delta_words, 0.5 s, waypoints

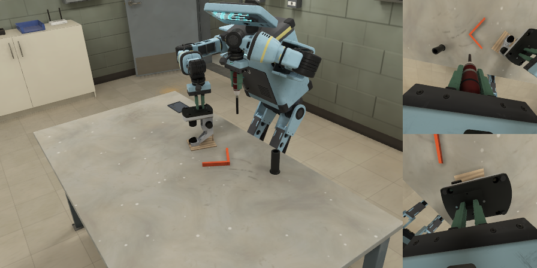R -54 768 1702, 0 100 0, -97 0 -23, 17. L 119 600 1535, 0 100 0, -54 0 84, 31. Base. Camera 983, -3 48 88, 100 6 0

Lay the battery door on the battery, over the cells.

R down 2 close 5 L up 1 close 10 B500500500
